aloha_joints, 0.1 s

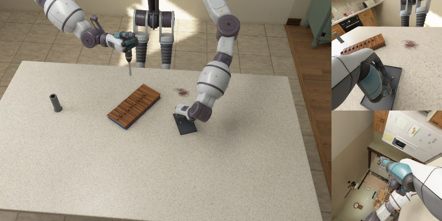R joints 110 49 -123 112 -114 -33 -66, 601 27 514, -35 93 13, 93 36 0, 0, tips 86 116 98, 32 47 83, 7 43 73. L joints 75 31 -94 50 118 -85 -105, 663 250 21, -19 12 -98, 52 85 0, 1, tips 24 -43 133, 27 -74 135, 9 -54 93. Torso joints 559. Base. Camera 1721 210 1376, -63 -4 -77, -8 100 1
[1.302, 0.536, -1.641, 0.874, 2.056, -1.477, -1.841, 0.01, 0.024, -0.043, 0.133, 0.027, -0.074, 0.135, 0.009, -0.054, 0.093, 1.920, 0.847, -2.145, 1.954, -1.990, -0.581, -1.156, 0.00, 0.086, 0.116, 0.098, 0.032, 0.047, 0.083, 0.007, 0.043, 0.073, 0.559, 0.000, 0.000, 0.000]

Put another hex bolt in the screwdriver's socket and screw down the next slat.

[1.299, 0.540, -1.641, 0.879, 2.055, -1.475, -1.841, 0.02, 0.024, -0.042, 0.133, 0.027, -0.074, 0.135, 0.009, -0.054, 0.092, 1.924, 0.848, -2.147, 1.956, -1.992, -0.576, -1.157, 0.00, 0.083, 0.118, 0.098, 0.031, 0.048, 0.080, 0.007, 0.047, 0.069, 0.559, 0.000, 0.000, 0.000]
